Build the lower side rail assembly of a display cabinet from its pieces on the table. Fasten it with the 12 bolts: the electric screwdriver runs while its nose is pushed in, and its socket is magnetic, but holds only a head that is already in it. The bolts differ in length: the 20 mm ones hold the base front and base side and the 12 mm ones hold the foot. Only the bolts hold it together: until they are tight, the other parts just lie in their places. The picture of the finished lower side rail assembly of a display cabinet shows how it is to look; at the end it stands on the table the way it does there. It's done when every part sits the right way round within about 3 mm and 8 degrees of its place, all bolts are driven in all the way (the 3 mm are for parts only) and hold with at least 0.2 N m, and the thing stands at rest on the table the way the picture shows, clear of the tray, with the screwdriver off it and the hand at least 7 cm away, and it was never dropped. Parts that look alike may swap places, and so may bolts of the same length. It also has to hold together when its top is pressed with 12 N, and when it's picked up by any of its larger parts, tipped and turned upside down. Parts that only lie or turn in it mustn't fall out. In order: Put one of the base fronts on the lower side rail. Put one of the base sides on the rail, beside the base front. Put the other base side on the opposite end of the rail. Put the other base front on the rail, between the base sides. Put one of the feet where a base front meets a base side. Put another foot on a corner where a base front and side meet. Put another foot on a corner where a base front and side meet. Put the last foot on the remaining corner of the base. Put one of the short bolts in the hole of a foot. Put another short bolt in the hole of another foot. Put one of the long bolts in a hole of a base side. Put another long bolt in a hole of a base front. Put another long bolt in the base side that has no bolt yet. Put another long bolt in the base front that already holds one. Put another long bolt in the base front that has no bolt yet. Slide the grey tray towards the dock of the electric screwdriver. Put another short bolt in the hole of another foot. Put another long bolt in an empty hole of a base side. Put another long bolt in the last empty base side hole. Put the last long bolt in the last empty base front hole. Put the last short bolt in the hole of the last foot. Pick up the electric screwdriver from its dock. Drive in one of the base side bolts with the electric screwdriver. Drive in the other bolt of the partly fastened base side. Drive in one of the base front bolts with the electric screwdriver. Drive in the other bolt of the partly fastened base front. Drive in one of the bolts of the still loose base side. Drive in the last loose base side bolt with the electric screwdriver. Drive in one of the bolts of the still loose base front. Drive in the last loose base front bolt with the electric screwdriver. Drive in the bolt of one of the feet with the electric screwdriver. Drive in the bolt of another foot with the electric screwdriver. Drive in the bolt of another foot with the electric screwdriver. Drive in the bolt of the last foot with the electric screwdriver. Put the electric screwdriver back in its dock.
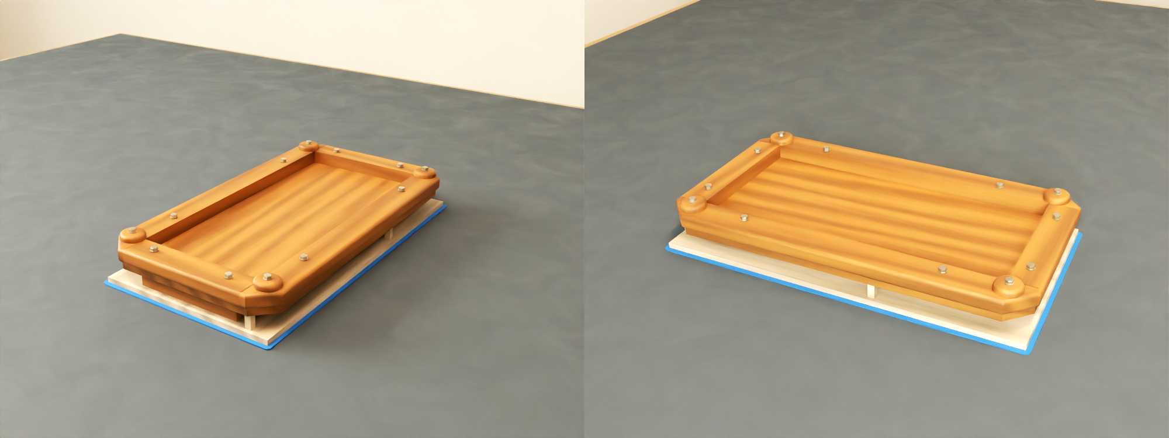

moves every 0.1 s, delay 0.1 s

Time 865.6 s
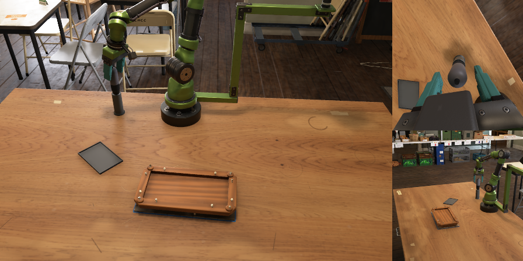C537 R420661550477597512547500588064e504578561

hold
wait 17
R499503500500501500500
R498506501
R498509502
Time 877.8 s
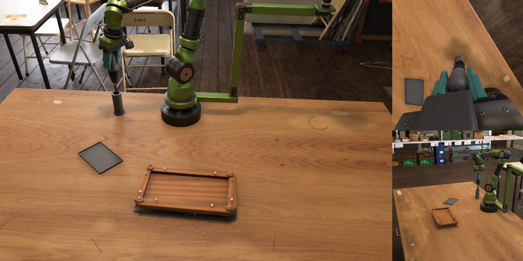C537 R419646551478597512548500588036e507579563

R493465479500491500500
R489483464500485500500
R487499453500481500500
R489505449500480500500
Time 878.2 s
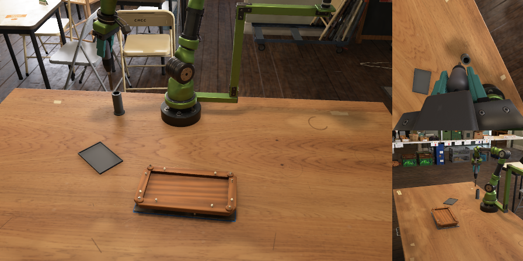C537 R416635541476597509535500594036e504578562

R493505447500479500500
R499505447500479500500
R503505448499480500500
R508505449499481500500
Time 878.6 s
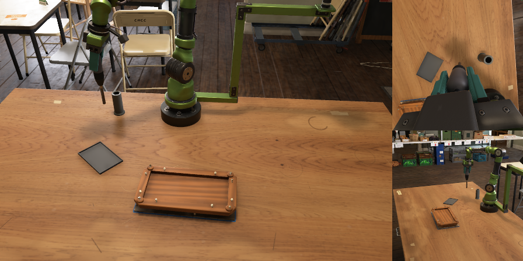C537 R414637515474597501500499600036e493575556

R514505450500481500500
R521505452500480500500
R527505455499480500500
R532505458499481500500
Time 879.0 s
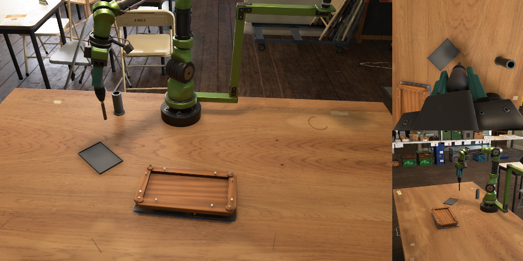C537 R422640494476597493471500596036e490575553

R535505461500483500500
R536504463500485500500
R537503464500486500500
R538503464500487500500
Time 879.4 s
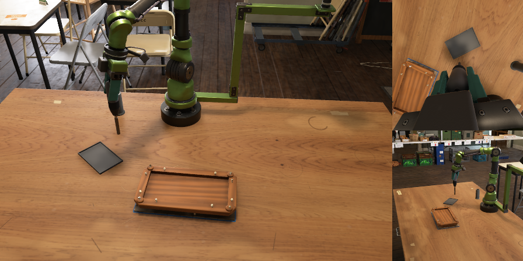C537 R436642479478597488450499587036e489574551

R536503463500487500500
R531503460499485499500
R526504458499484499500
R520504460500485500500
